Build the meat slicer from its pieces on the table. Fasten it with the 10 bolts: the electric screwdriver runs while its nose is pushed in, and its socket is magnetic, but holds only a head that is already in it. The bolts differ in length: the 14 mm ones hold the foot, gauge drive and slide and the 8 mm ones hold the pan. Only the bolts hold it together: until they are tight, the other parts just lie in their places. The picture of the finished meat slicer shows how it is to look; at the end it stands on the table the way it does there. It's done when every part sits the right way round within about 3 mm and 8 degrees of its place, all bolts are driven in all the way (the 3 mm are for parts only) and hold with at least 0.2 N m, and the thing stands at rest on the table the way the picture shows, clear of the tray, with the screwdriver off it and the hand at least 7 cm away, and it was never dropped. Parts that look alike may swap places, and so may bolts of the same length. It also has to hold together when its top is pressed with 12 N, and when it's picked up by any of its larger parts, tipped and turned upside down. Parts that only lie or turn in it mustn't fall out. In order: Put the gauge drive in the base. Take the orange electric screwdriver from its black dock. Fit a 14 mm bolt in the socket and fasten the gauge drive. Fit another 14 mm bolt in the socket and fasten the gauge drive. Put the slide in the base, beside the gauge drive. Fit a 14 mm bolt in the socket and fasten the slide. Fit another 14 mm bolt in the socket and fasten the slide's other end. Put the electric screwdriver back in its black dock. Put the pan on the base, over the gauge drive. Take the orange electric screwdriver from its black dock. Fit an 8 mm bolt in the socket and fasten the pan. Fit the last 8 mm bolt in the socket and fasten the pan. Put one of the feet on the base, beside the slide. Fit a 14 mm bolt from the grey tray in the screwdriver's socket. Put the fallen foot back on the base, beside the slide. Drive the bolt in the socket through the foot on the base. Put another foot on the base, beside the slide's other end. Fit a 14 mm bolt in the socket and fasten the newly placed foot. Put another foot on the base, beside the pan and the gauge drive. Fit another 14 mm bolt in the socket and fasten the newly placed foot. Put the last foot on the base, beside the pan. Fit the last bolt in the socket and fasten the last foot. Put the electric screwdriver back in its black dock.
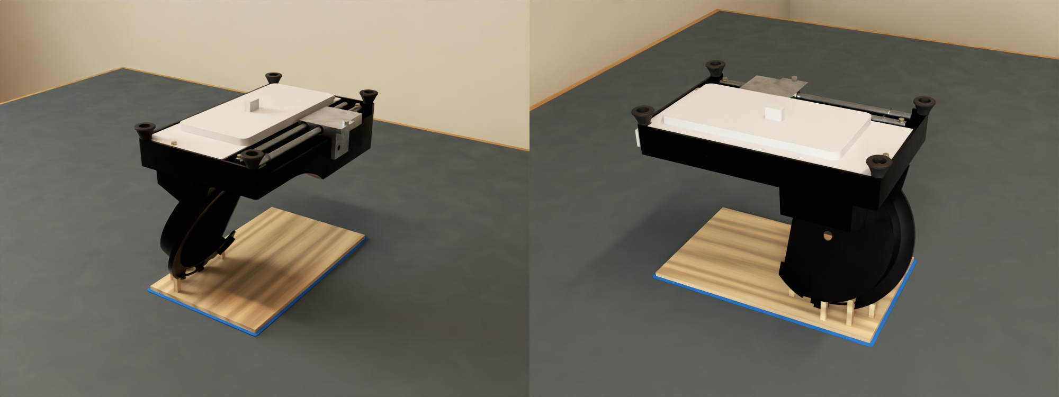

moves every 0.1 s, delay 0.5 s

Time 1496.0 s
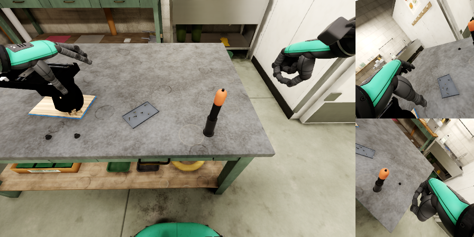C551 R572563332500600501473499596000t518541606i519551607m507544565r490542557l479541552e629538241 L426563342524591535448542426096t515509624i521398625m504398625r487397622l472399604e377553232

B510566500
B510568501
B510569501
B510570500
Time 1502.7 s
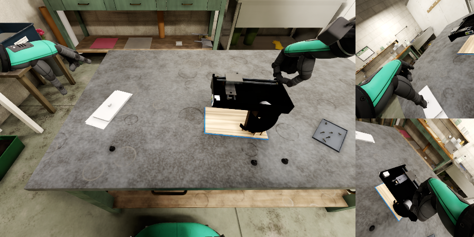C551 R572563332500600501473499596000t518541606i519551607m507544565r490542557l479541552e626538242 L426563342524591535448543426073t515511623i517396625m505450598r488448603l476438606e375553232

hold
Lr500500498l501500499
Lr500500498
hold
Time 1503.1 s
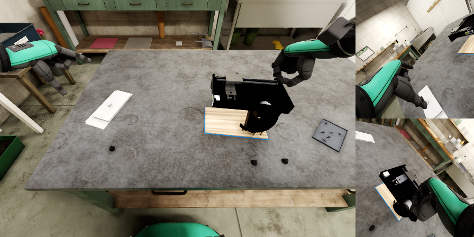C551 R572563332500600501473499596000t518541606i519551607m507544565r490542557l479541552e626538242 L426563342524591535448543426072t515513623i516395624m506457574r490460569l478461561e375553232

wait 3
L500500500t500498501i499506502
L499505503499499501500t500495501i499507501
L498511509497498501500t500494501i500508501
L496521518495497502500t500490501i500505500
L495530525493495504500t500488501i500506500
L495537529492494505500i500510500
L495540530491494505500i500506500
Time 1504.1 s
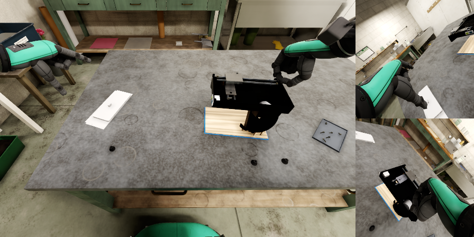C551 R572563332500600501473499596000t518541606i519551607m507544565r490542557l479541552e626538242 L426563342524591535448543426071t515512623i515396624m506457574r490460567l479461560e375553232

L495541531491494505500t500497498i500508500
L495540532491493505500t500493499i500507500
L495541532491493505500t500490500i500511500
L495541531492494505500t500489500i500506500
